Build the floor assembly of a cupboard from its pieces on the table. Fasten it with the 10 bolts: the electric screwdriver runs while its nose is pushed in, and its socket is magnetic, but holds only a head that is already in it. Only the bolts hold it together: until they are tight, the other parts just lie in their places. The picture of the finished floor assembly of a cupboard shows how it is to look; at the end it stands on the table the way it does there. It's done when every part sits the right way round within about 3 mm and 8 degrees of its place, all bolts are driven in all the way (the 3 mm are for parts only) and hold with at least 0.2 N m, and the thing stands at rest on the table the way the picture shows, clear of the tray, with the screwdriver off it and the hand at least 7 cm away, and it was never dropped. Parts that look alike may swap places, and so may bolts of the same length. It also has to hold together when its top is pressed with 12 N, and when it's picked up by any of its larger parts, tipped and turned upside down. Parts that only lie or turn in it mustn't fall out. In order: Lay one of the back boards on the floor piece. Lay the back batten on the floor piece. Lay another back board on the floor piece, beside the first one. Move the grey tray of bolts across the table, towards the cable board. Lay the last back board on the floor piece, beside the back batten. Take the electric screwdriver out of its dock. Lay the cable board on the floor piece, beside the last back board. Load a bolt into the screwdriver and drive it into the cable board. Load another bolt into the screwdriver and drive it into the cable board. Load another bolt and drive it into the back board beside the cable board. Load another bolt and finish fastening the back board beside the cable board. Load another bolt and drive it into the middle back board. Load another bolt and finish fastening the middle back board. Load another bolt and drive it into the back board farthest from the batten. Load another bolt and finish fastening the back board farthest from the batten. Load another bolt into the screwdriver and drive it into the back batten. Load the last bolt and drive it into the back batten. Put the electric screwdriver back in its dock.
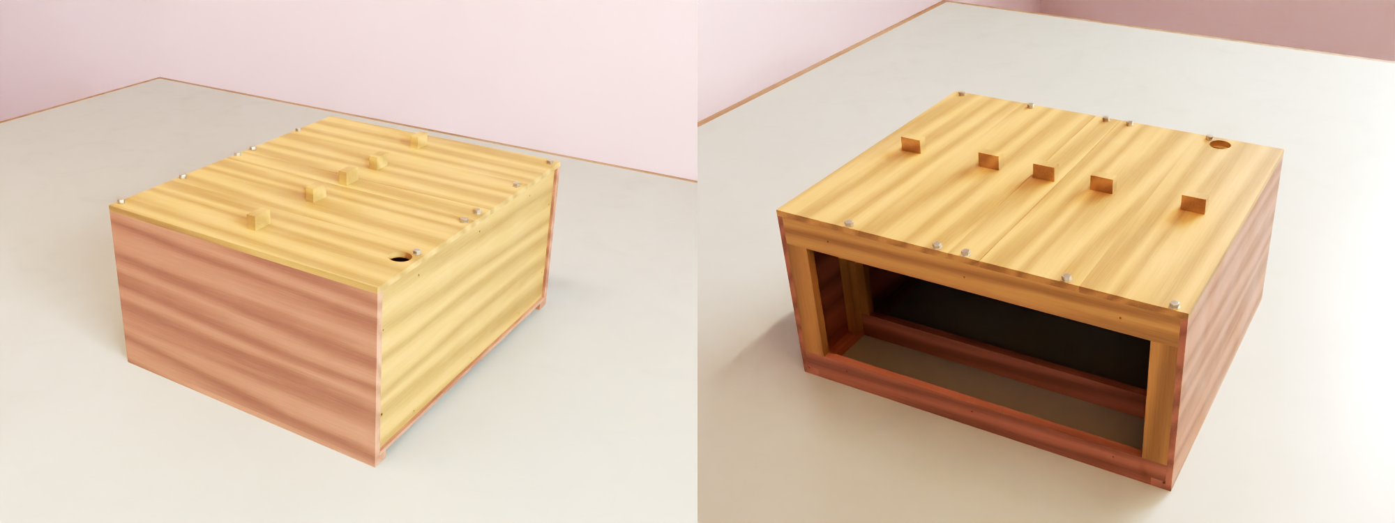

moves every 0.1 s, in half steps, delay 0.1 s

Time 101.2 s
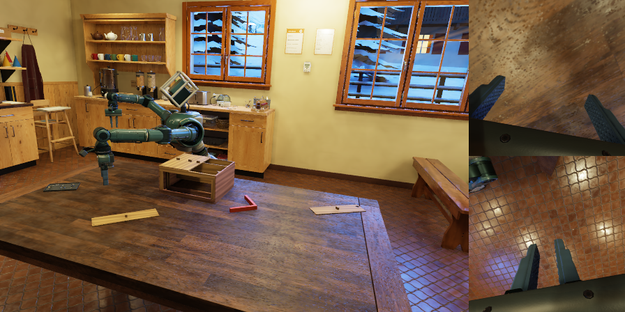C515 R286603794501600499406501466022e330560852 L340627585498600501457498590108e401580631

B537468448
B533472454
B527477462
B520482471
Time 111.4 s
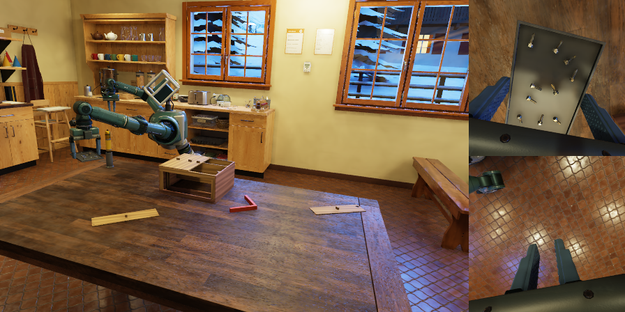C515 R273580825501600500401501483022e325552869 L337598582500600502570499572096e379570637

hold
hold
hold
hold
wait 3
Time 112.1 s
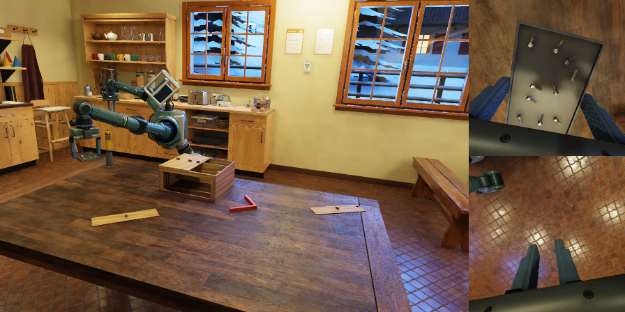C515 R273580825501600500401501483022e325552869 L336598582500600502570499572096e378570638

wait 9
B499501506
B497503518
B494505533
B491508546
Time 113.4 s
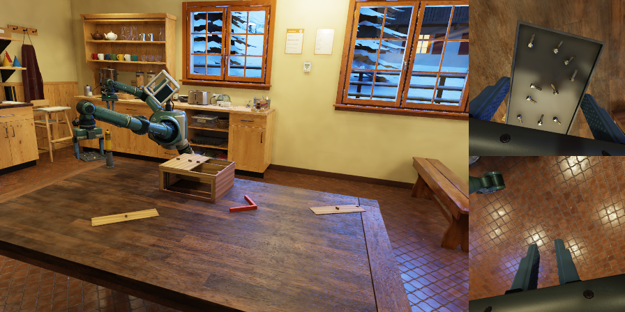C515 R271580818501600499402501478022e322552865 L347598579500600502566499575096e386570636

L504494501 B488509557
B487510566
B486511572
B486512574
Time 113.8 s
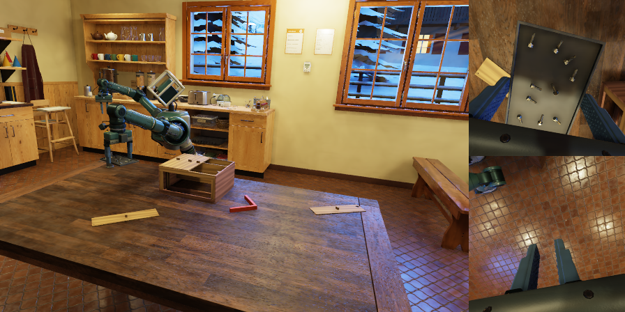C515 R270580791501600500408501460022e311552846 L390598570500600502551499586096e418570633

B486512573
B487511569
B488509561
B490508551
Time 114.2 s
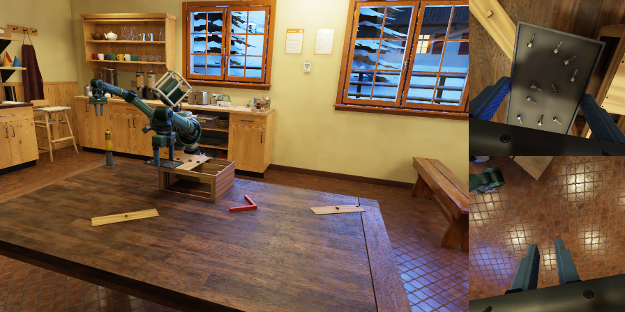C515 R276580761501600500418501442022e304552824 L438598569499600502532499595096e452570637

B492506539
B495504525
B498502511
B500502509
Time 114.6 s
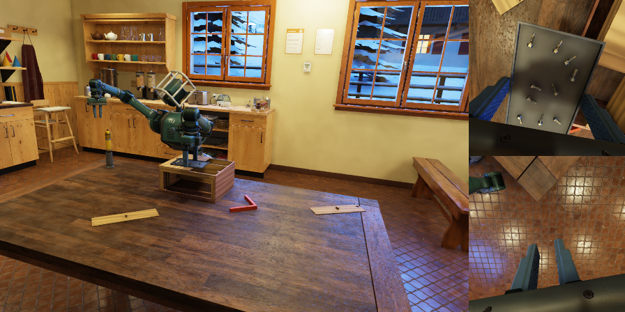C515 R279580750501600500423501436022e303552815 L457598572499600502524499597096e465570641

B501505520
B501509536
B501513549
B500516560
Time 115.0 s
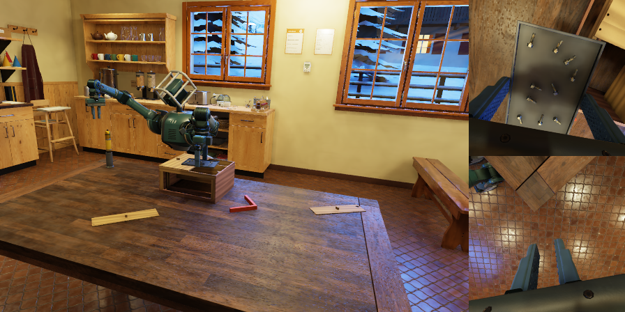C515 R283580734501600500430501429022e300552801 L476598574499600502515499599096e478570643

B500518568
B500519573
B500519574
B500519572
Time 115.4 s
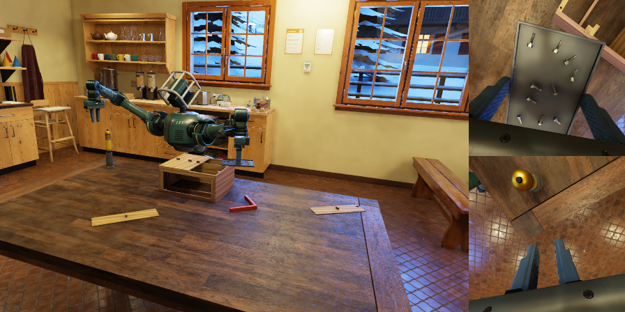C515 R298580702501600500446501416022e301552771 L520598586499600501494499600096e508570654

B500518567
B501516560
B501512549
B500509537
